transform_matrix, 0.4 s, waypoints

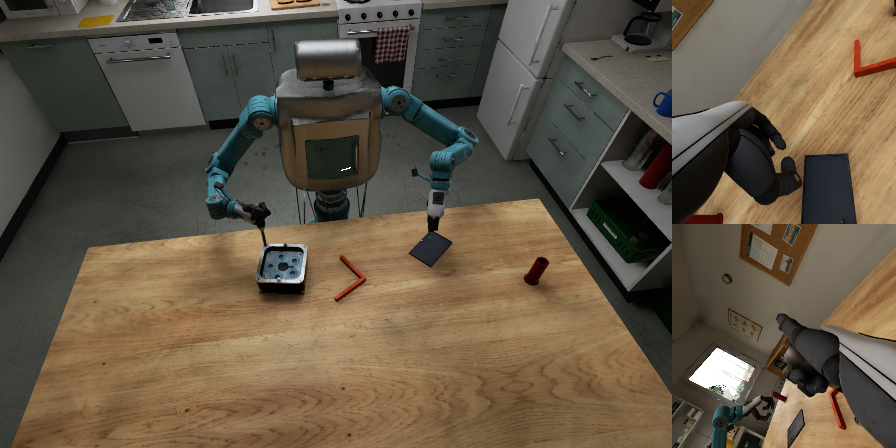R 418 -218 1030, -15 95 26, 98 18 -7, 0, tips 66 95 79, 21 31 68, 5 32 59. L 478 290 902, 0 0 -100, -97 25 0, 6, tips 18 -32 107, 18 -62 108, 6 -44 74. Base. Camera 1310 -114 1902, -66 7 -75, 13 99 -3
right matrix: 0.113 0.982 -0.154 0.418 -0.244 0.177 0.953 -0.218 0.963 -0.070 0.260 1.030; gripper: 0.000; thumb: 0.066 0.095 0.079; index: 0.021 0.031 0.068; middle: 0.005 0.032 0.059
left matrix: -0.255 -0.967 0.001 0.478 -0.967 0.255 0.001 0.290 -0.001 -0.001 -1.000 0.902; gripper: 0.006; thumb: 0.018 -0.032 0.107; index: 0.018 -0.062 0.108; middle: 0.006 -0.044 0.074
base: 0.000 0.000 0.000

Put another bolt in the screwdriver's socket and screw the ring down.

right matrix: 0.116 0.981 -0.153 0.419 -0.249 0.178 0.952 -0.217 0.962 -0.072 0.265 1.025; thumb: 0.064 0.096 0.080; index: 0.022 0.032 0.064; middle: 0.006 0.035 0.057
left matrix: -0.255 -0.967 0.001 0.478 -0.967 0.255 0.001 0.290 -0.001 0.000 -1.000 0.903; thumb: 0.018 -0.031 0.106; index: 0.018 -0.061 0.108
